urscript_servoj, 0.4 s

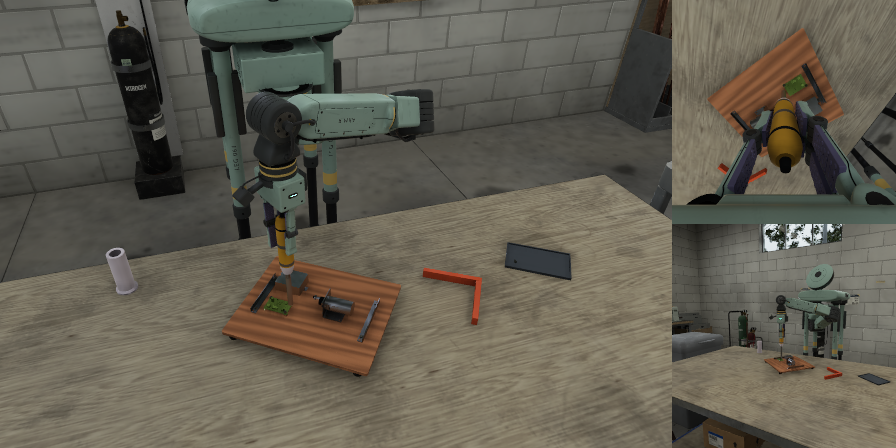R joints -44 106 70 107 68 103 1, 653 -99 214, 0 0 -100, -94 -35 0, 29. Torso joints 591. Base. Camera 1392 -207 779, -78 22 -58, 28 96 -1
servoj([-0.7635, 1.8588, 1.2231, 1.8621, 1.1837, 1.8023, 0.0141])
rq_move(194)
set_torso([0.591])
set_base([0.000, 0.000, 0.0000])

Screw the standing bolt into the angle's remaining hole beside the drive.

servoj([-0.7589, 1.8588, 1.2248, 1.8603, 1.1853, 1.8013, 0.0118])
rq_move(255)
